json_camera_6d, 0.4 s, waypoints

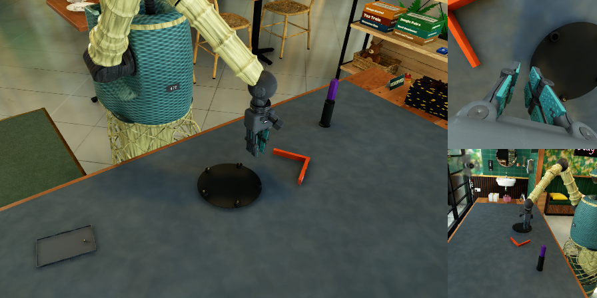R 107 -5 1215, -3 79 61, -84 32 -44, 20. Camera 830, 3 -79 -61
{"arm": {"position": [0.107, -0.005, 1.215], "rotation": [0.543, 0.526, -0.654, -0.839, 0.316, -0.443], "gripper": 0.020}}

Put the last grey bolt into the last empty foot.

{"arm": {"position": [0.057, 0.010, 1.184], "rotation": [0.098, 0.591, -0.801, -0.995, 0.040, -0.092], "gripper": 0.018}}
